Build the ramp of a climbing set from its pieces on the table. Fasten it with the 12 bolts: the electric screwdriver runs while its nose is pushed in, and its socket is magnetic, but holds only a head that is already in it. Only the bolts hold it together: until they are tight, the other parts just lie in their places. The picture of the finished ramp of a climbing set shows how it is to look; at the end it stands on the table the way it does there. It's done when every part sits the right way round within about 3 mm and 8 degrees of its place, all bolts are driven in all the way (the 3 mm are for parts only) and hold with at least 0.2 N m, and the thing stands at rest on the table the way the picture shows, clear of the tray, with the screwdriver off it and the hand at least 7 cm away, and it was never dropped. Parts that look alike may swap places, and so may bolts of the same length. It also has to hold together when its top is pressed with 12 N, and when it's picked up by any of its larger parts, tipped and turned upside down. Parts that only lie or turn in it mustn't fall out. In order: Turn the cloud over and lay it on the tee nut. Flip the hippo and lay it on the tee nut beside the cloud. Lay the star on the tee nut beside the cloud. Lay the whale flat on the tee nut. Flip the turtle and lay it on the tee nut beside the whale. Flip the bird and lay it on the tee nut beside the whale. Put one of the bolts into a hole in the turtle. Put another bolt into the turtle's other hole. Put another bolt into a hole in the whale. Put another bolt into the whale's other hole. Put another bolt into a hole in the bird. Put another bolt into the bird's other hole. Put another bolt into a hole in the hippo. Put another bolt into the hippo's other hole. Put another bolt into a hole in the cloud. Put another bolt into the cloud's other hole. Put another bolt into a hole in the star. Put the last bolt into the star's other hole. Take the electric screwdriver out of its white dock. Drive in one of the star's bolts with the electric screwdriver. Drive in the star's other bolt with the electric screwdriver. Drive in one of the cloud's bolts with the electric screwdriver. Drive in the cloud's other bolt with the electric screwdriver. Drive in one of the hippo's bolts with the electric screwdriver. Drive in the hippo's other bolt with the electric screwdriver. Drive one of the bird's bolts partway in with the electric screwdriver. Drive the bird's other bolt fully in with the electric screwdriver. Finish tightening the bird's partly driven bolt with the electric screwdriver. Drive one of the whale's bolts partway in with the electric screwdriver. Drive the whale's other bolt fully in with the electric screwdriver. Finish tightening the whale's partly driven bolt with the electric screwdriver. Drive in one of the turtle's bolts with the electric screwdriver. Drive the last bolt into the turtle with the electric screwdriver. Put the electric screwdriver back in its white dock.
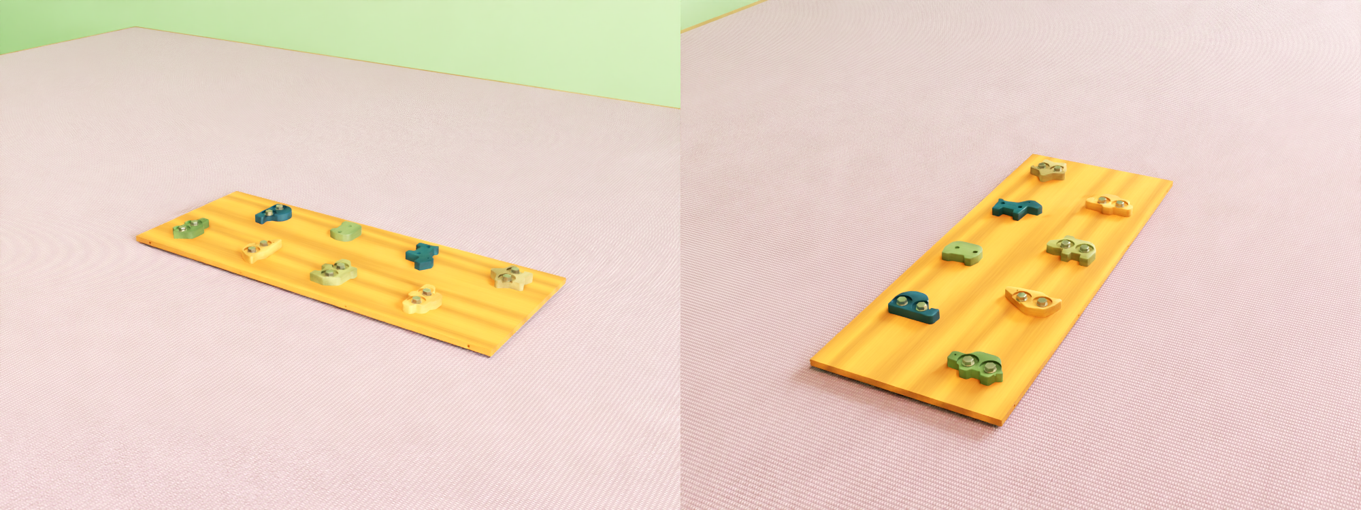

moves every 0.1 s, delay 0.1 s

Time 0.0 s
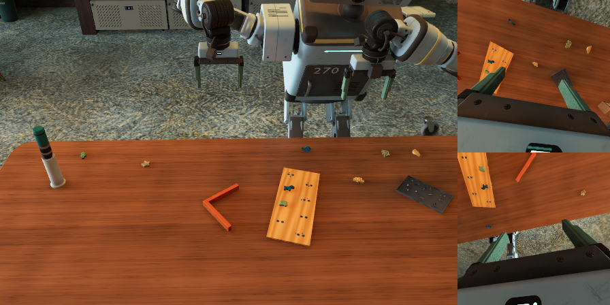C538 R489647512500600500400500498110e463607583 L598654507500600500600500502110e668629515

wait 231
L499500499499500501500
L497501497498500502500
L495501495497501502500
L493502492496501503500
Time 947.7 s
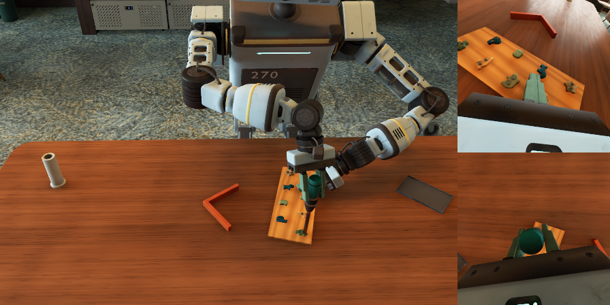C538 R551683430512591460404500472033e476634488 L551720478415550483481501598000e661674528

R500506499
hold
hold
hold
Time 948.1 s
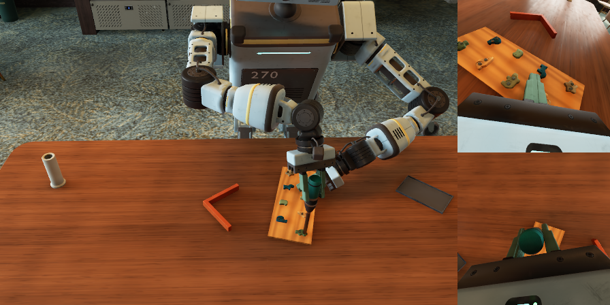C538 R551683430512591460404500472033e476634488 L551720478415550483481501598000e661674528

hold
hold
hold
R500506499
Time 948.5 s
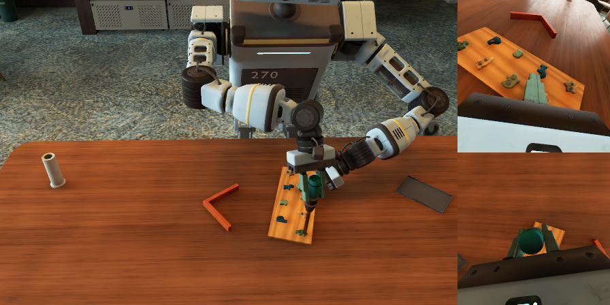C538 R551683430512591459404500472033e476634488 L551720478415550483481501598000e661674528

R500506499
hold
hold
hold
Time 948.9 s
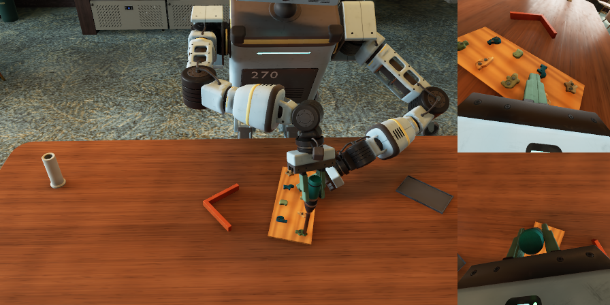C538 R551683430512591459404500472033e476634488 L551720478415550483481501598000e661674528

hold
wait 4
R500506500
hold
hold
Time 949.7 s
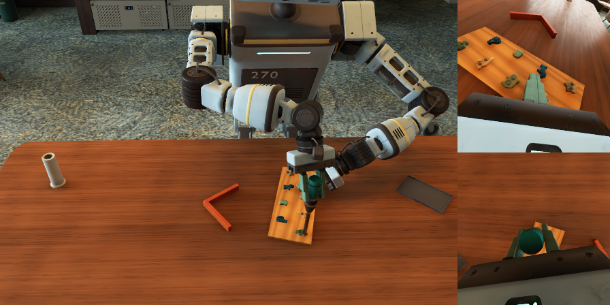C538 R551683430512591459404500472033e476634488 L551720478415550483481501598000e661674528

hold
hold
hold
hold
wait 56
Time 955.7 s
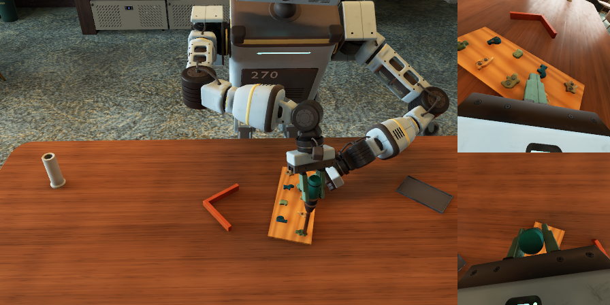C538 R551683430512590459404500472033e476634488 L551720478415550483481501598000e661674528

hold
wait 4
R500504499
R501502499
R501498500
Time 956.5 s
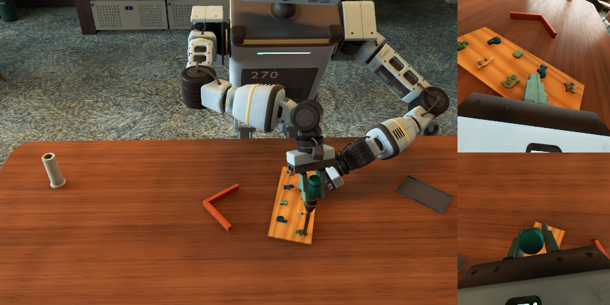C538 R551683430512591459404500472033e476634488 L551720478415550483481501598000e661674528

R500494500
R500487500
R500479500
R499476500 L503513502
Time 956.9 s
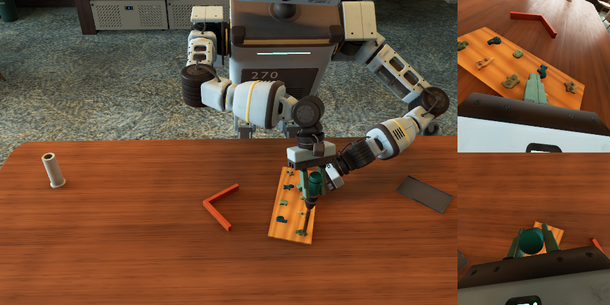C538 R551679430512591460404500472033e476633488 L551720478415550483481501598000e661674528

R495477500
R485480502501502500500 L503510502
R474483505501504500500 L503507502
R464486508501506500500 L502501501
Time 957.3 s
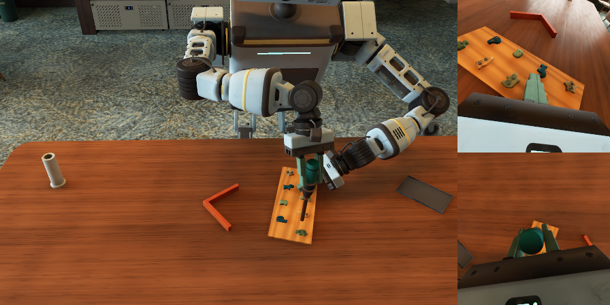C538 R547670431511591460403500474033e474627488 L552720478415551483481500598000e661674528

R458488510502507500500 L502493501
R455490512502508500500 L502483501
R454490514502508500500 L503477501
R453490514502508500500 L508475503
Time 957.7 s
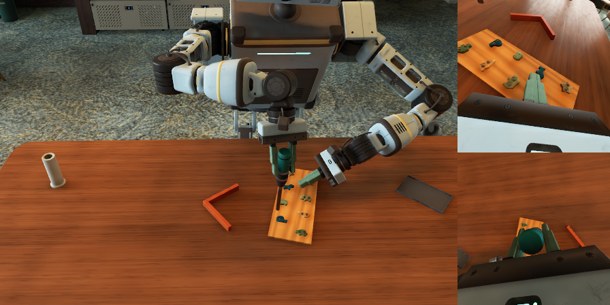C538 R528665436507592461401501485033e458625491 L552715478417553484481500598000e662671527

R451490513502508500500 L513473503500500500540
R452491513501508500500 L517472504500500500540
R453490514501508501500 L520472504500500500540
R453489514502508501500e465494520 L520473505500500500540
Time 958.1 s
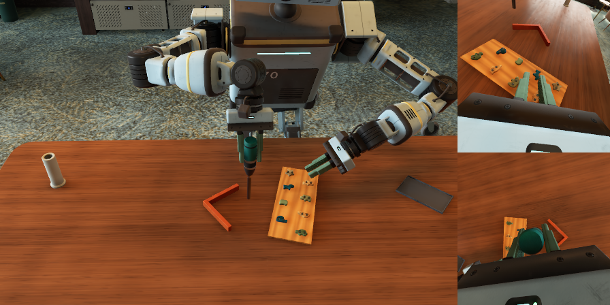C538 R507661442502592462400501497033e441623497 L559703480417553483481500598026e668665530

R452489513502508500500 L518475505500500500527
R451490512501508500500 L513481503
R452491513501508500500 L508489502
R453489512501508500500
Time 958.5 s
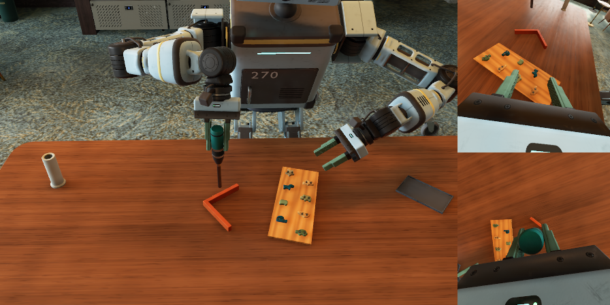C538 R489656448498593464400501507033e426622507 L565694481417553483480500598060e673658535

R454487512501508501500 L501499500
R454488513501508501500
R453489513500508501500
R452490512500508500500e477499530
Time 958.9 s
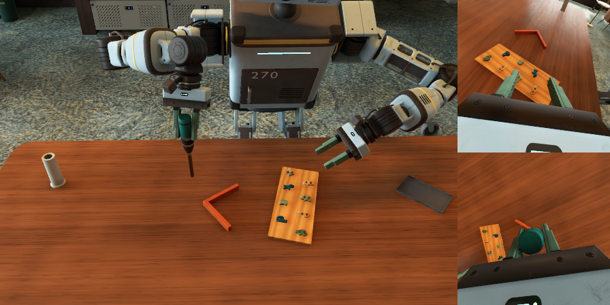C538 R466651454493594465402500521033e414622518 L566693481417553483481500598060e674657536

R453491512500508500500
R453495513500508501500
R452499514501508501500
R451499514500508500500
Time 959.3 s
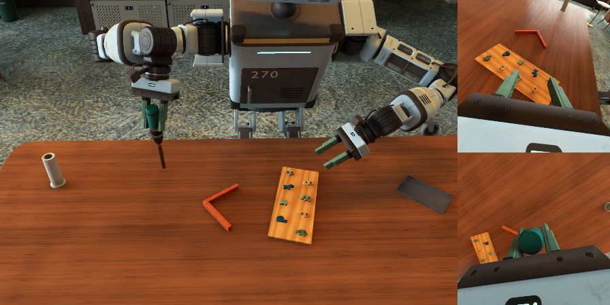C538 R448648459489593466405500531033e405623531 L566693481417553483481500598060e674657536

R451500514500508500500
R452502514500508501500
R452502513500508501500
R452500513500508501500
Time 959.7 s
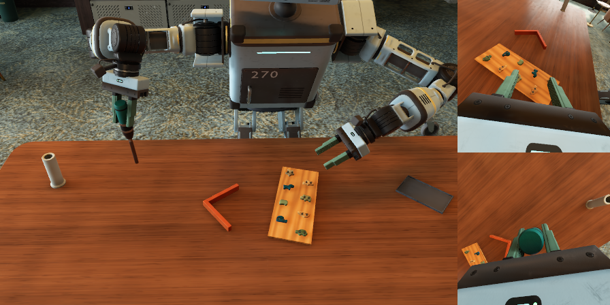C538 R424649466484593468410499543033e399627545 L566693481417553483481500598060e674657536

R453499513499508501500
R453499514499508501500
R452500514499508501500
R451501513499508501500
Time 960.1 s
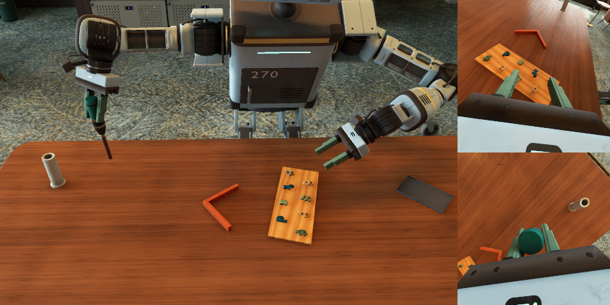C538 R403649472479593469416499554033e395629556 L566693481417553483481500598060e674657536

R452501513499508501500
R452500513499508501500
R453499512499508501500e499506510
R453499512499508501500 Le501499498
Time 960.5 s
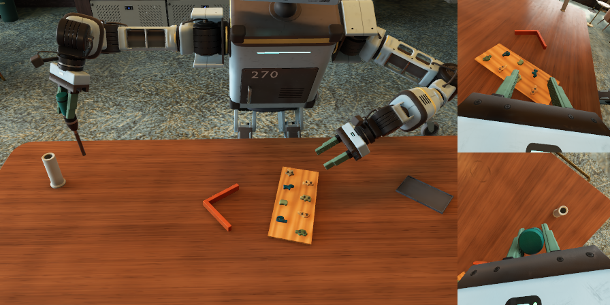C538 R381650478475592471423499564033e394631564 L566693481417553483481500598060e674657536

R453499512499508501500
R455499512498508501500
R459501511498507501500
R468500509499505501500
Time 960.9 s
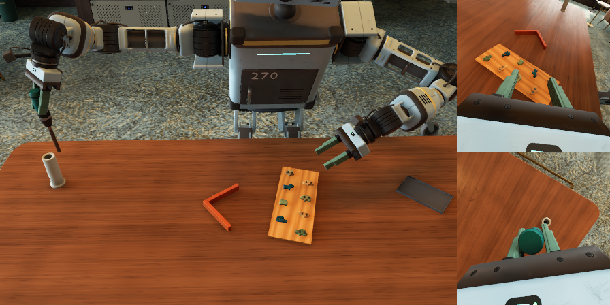C538 R361650484471591472431500572033e394632566 L566693481417553483481500598060e674657535

R479500506499504501500
R491500502
R498499501
hold
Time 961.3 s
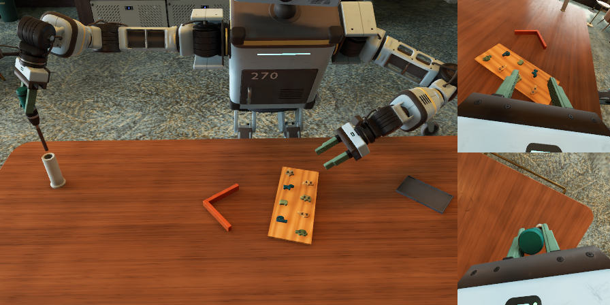C538 R353650486468591472434500575033e394632567 L566693481417553483481500598060e674657535

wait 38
R500500501
R500502501
R500505502
R500510503
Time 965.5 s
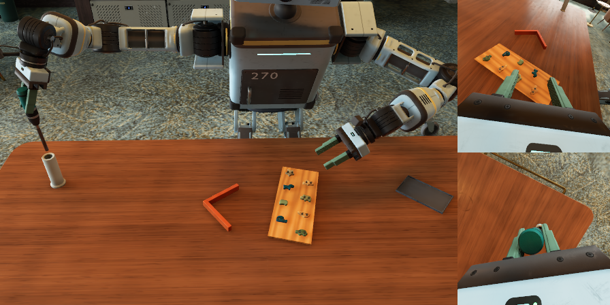C538 R353651486468591472434500575033e394632568 L566693481417553483481500598060e674657535

R499516503
R499521502
R500525501
R501527500
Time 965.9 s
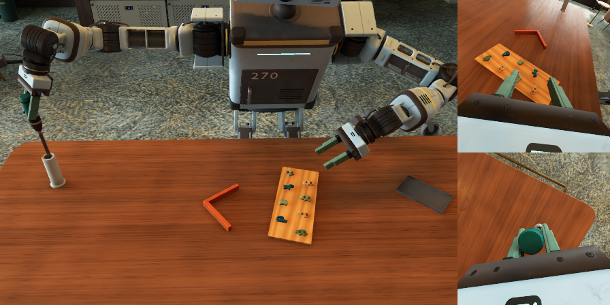C538 R353658487468591472434500575033e394633571 L566693481417553483481500598060e674657535

R501526501
R501525501
R501522501
R501519500
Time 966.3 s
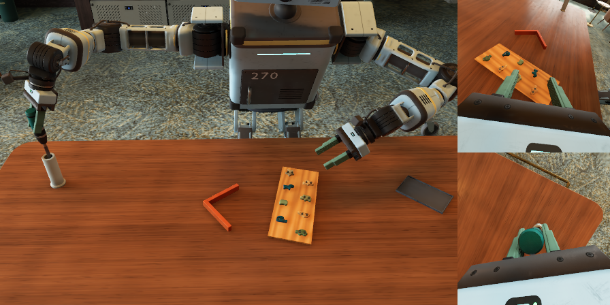C538 R353670487468591472434500575033e394634574 L566693481417553483481500598060e674657535

R500517500
R500515500
R500514501
R500513501
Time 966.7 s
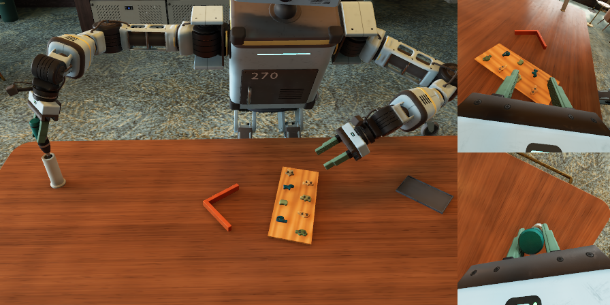C538 R353678487468591472434500575033e394634576 L566693481417553483481500598060e674657535

R500511501
R501508500
R501505500
R501503500501500499500
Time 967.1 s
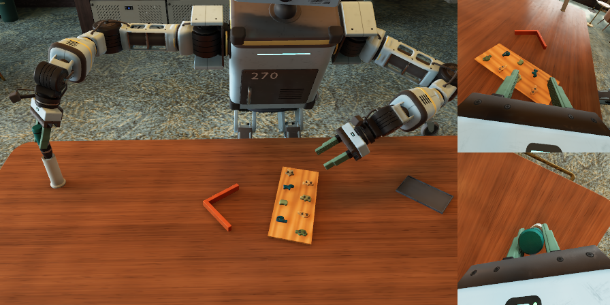C538 R353683487468591472434500575033e394634576 L566693481417553483481500598060e674657535

R501502501
hold
hold
R502500501
